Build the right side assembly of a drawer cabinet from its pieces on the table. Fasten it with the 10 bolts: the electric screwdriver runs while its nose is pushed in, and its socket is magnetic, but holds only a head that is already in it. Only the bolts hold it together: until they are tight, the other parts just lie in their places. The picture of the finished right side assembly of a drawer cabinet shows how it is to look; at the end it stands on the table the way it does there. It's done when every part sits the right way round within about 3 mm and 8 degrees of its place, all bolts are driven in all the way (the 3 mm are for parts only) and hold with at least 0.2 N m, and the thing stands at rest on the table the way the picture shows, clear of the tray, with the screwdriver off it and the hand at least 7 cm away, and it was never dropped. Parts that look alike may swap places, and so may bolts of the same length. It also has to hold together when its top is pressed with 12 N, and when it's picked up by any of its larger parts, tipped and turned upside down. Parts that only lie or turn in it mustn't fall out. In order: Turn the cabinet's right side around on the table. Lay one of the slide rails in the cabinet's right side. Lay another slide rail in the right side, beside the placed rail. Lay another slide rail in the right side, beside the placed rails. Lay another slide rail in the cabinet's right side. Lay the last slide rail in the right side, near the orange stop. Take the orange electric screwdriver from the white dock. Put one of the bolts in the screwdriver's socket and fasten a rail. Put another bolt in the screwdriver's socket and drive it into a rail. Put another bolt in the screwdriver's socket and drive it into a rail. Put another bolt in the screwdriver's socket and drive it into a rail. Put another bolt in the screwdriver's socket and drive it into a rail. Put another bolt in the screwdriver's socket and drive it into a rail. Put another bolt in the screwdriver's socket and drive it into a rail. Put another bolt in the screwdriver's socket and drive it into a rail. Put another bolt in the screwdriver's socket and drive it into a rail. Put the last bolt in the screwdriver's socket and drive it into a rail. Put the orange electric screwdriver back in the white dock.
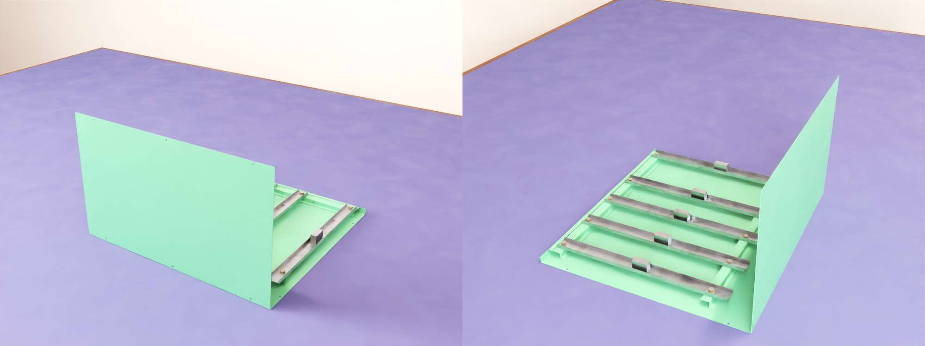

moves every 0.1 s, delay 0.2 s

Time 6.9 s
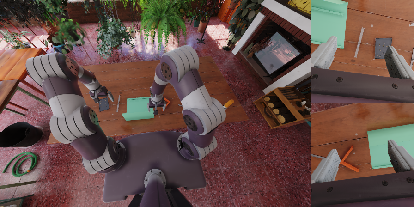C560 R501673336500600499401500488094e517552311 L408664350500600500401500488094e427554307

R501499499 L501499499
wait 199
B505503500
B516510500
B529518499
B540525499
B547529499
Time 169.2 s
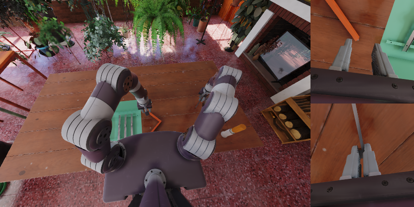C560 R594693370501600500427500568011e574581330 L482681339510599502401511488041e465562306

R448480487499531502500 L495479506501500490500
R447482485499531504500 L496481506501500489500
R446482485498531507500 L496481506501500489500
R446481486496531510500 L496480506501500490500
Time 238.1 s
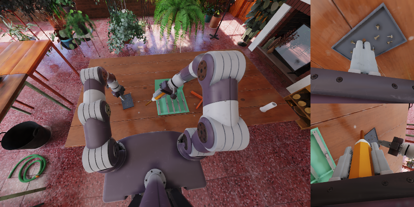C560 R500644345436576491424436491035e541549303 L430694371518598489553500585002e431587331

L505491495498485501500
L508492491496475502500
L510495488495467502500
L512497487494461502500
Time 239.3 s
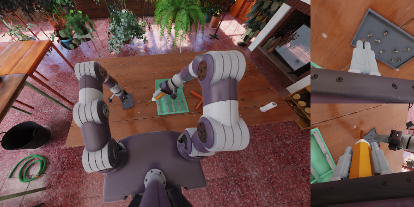C560 R500644345436576491424436491035e541549303 L442691359525597494430522568002e434575327

L513498485490459498500
L513498486489460498500
L513498487489460497500
L513498487489460497500e501495501
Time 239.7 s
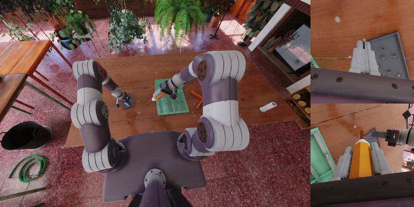C560 R500644345436576491424436491035e541549303 L447690353530595498405530511002e436572325

Re500500501 L512498486488460496500
L512498486487460496500
L513498486487460496500
L514496486486461496500
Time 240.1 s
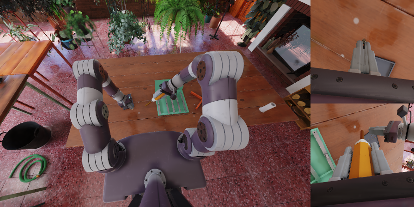C560 R500645345436576491424436491035e541550303 L452691348535594500418531451002e436571324

L514497486486461496500
L514497486485461496500
R499500499 L514497487485462496500
R493507497 L513495488487467496500
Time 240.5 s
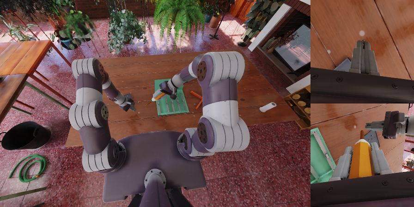C560 R500645345436576491424436491035e541549303 L458690343539592503462519409002e439569323

R486516495 L512494490489473497500
R482522495 L511492494493483498500
R481523495 L510491497496492499500
R485518496 L506493498498497500500
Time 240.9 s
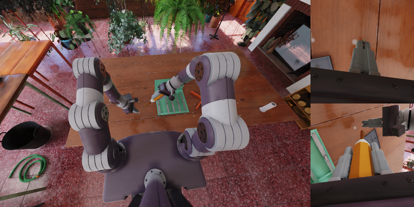C560 R496650344436576491424436491035e538553306 L464688338541591505508502400002e441567322

R490512496
R495505498
hold
R500498499
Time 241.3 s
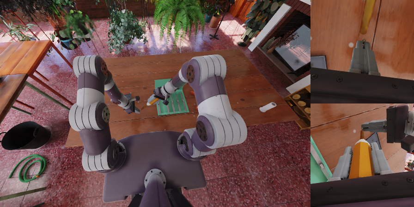C560 R490657342436576491424436491035e535556309 L466686338541591504512499401002e443565321

hold
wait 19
R499500497
R498501495
R497502495
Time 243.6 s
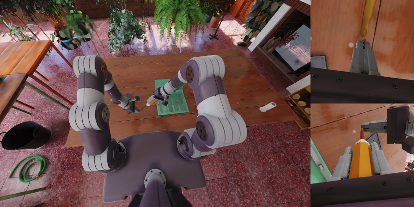C560 R490658342436576491424436491035e535556308 L466686338541591504512499401002e443565321

R498502497 L500498499
R498502499
R498501499
R498501499
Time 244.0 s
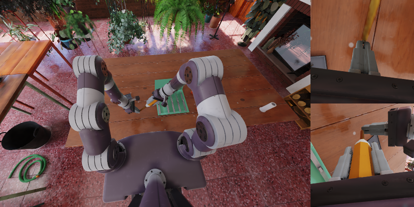C560 R489659341436576491424436491035e534557309 L466685338541591504512499401002e443565321

R498501498
R497502498
R497503498
R497502499
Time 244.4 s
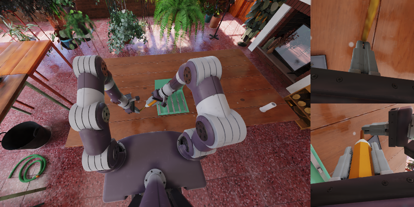C560 R488660341436577491424436491035e534558309 L465686338541591504512499401002e443565321

R497502499
hold
hold
R498500499
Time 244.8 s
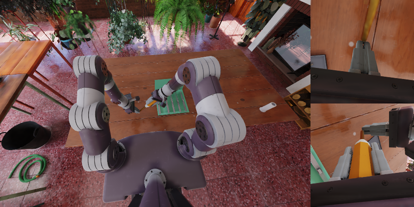C560 R488661341436577491424436491035e534558309 L465686338540592504512499401001e443565321

R499498499
R499497500 L502499499
R500497500
R500498499500500500500 L500499499500500500500
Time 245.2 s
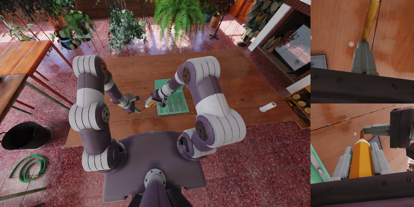C560 R488661341437577491423437491035e533558309 L465686338541591504512499401000e443565321

hold
hold
hold
hold
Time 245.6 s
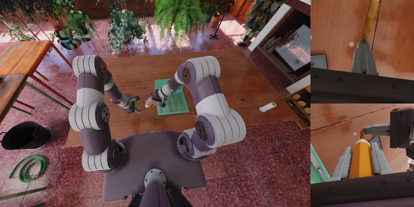C560 R488661341437578491423437491035e533558309 L465685338541591504512499401000e443565321

hold
R501498499500500502500
hold
R501497500500501502500
R500497500
hold
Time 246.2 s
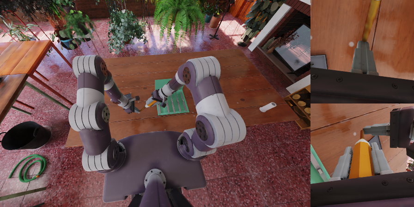C560 R488661341436577491424436491035e534558309 L465685338541591504512499401000e443565321

hold
L501500499500500500514
R500498499 L501500499500500500512
hold
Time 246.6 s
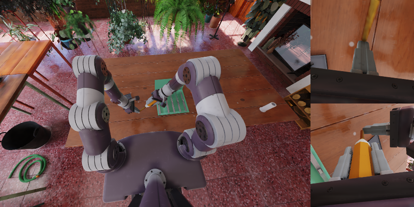C560 R488660341436577491424436491035e534558309 L465685338541591504512499401006e443565321

L500499499
hold
R502496499
R505493499
R507491499
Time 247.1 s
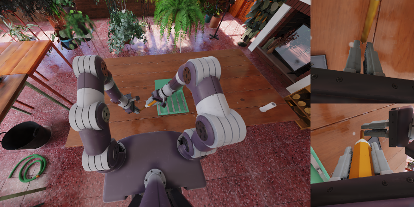C560 R488660341436576492424435491035e534558309 L465685338541591504512499401012e443565321

R507490499
R505493499
R502496499
hold
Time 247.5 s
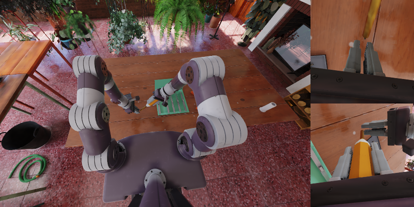C560 R490657341436576492424435491035e536556308 L465685338541591504512499401012e443565321

hold
hold
hold
hold
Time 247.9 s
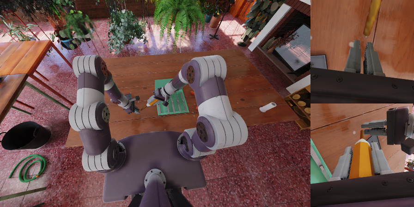C560 R491657341436576492424435491035e536556308 L465685338541591504512499401012e443565321

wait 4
L500499499500500500503
hold
R502497501 L499501499501501500495
R510492506500500499500 L495505500502505501500
R518489514501500496500 L491509501504510501500
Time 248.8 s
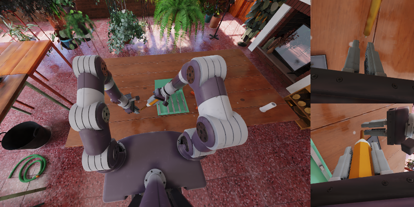C560 R491657342436576492424435492035e536556308 L465686338541591504512499401015e443565321

R524493527501500491500 L491508504508519502500
R527500537502500486500 L491505505512528502540
R528505542503500482500 L491502507514534503540
R527506542503500480500 L491501508515537504540
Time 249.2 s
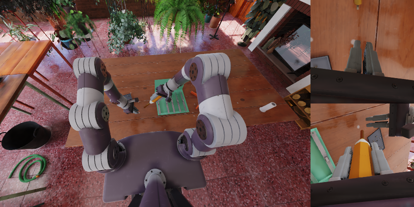C560 R499654350443582492419442491035e538554311 L462689340540592503491508401010e440568323

R525506542503501479500 L491500509514539504520
R525507542504501478500 L492500509514539504500
R526507544504500479500 L492500509513539503500
R526506544504500480500 L493500509512540503500
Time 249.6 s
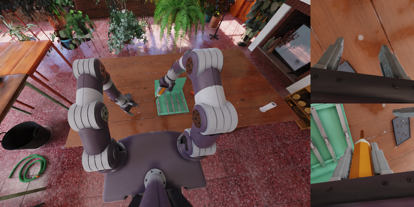C560 R510658368469595495406469489035e535558320 L458689343537593501439525425070e439569323

R524507539504501484500 L493500509512540503500
R519508531503501488500 L494499508512540503500
R512509520502500493500 L494498508511540503500
R506509510 L494498508510540502500
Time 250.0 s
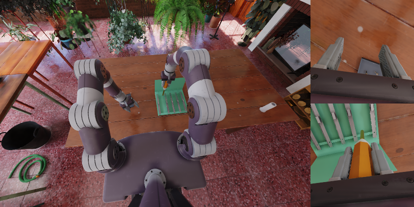C560 R520661385495600498401495489035e533566329 L455690347533594498408532477070e439570323

R502505503501500499500 L493498509510540502500
L493498509509540502500
L493498509508540501500
R500498499 L493498509508540500500
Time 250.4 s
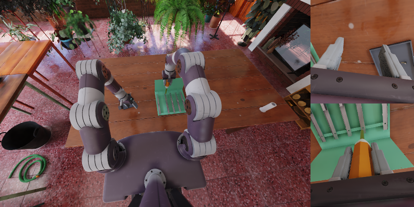C560 R523665389499600500401499489035e533569331 L452689351528596494412528538070e440572324

L494498509508541500500
L494498508507541500500
L494498509507541499500
L493498509506541499500
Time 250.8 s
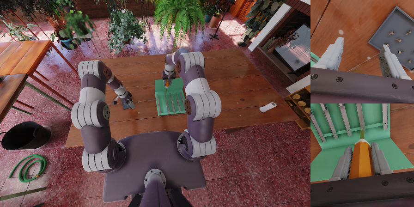C560 R523665389499600500401499489035e533569331 L449689355523597490451521584070e441574325

L493499508506541498500
L493499508505541498500
L493499509505541497500
L494498509505541497500
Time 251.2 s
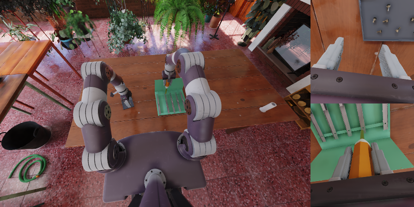C560 R523665389499600500401499489035e533569331 L446689360518597486509513599070e441577327

L494498509505540496500
L494498508504537496500
L495498507503531496500
L496499505503523497500
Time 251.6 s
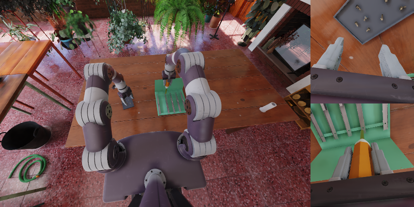C560 R523665389499600500401499489035e533569331 L443688364513598483564505576070e441580329

L498499502502512499500
hold
L500499499500500500500
hold
